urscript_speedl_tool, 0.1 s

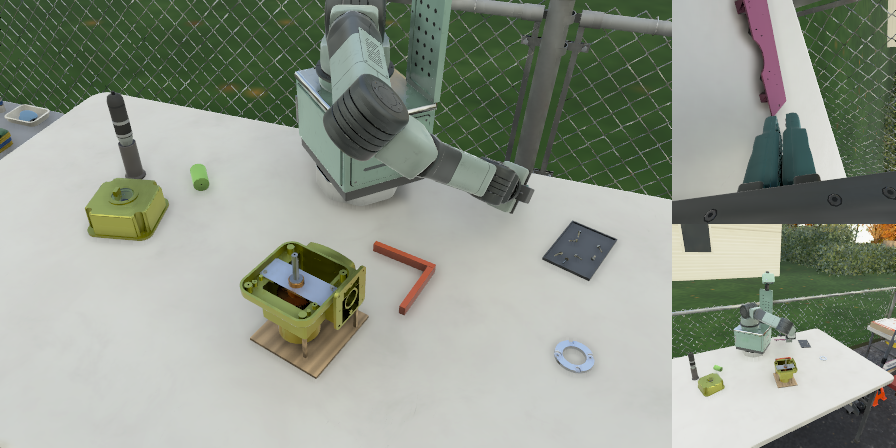R 400 773 1023, 53 58 62, 37 -82 44, 7. Camera 810, 0 65 76, 100 0 0

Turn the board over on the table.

speedl(in_tool([0.000, -0.017, 0.012, 0.00, 0.00, 0.00]), a=5)
rq_move(232)
